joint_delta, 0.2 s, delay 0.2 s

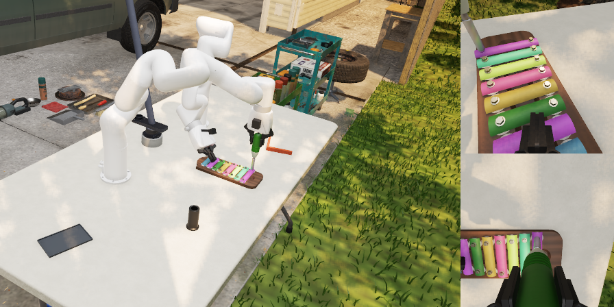R joints 14 29 32 92 -14 62 -44, 514 55 177, 0 5 -100, 100 4 0, 36. L joints 40 11 24 152 -122 48 158, 333 -1 49, 78 -25 -57, -30 -95 0, 0. Camera 1058 -1475 1010, -35 80 -49, 88 46 12

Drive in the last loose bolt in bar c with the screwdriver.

R498502499510499488501490 L499507498500497499501501
